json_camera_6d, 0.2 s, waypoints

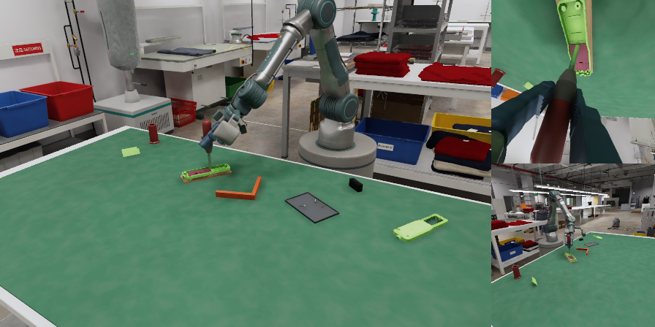R -148 -70 1226, -69 65 33, -2 44 -90, 32. Base. Camera 588, -2 -90 -43
{"arm": {"position": [-0.148, -0.070, 1.226], "rotation": [0.726, 0.625, 0.288, -0.020, 0.438, -0.899], "gripper": 0.032}, "base": [0.000, 0.000, 0.000]}

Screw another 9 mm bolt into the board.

{"arm": {"position": [-0.148, -0.068, 1.227], "rotation": [0.727, 0.624, 0.287, -0.020, 0.437, -0.899], "gripper": 0.020}, "base": [0.000, 0.000, 0.000]}
